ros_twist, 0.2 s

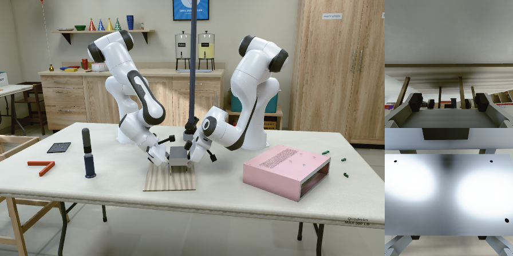R 452 -28 48, -14 68 -72, 98 20 0, 80. L 431 65 49, 11 -50 -86, 98 20 1, 80. Camera 1748 316 617, -94 -17 -29, -17 99 -1

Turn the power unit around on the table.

right_twist: {linear: {x: 0.004, y: -0.020, z: -0.005}, angular: {x: -0.02, y: 0.02, z: 0.01}}
right_gripper: {position: 0.080}
left_twist: {linear: {x: -0.004, y: 0.023, z: -0.011}, angular: {x: 0.00, y: 0.00, z: 0.00}}
left_gripper: {position: 0.080}
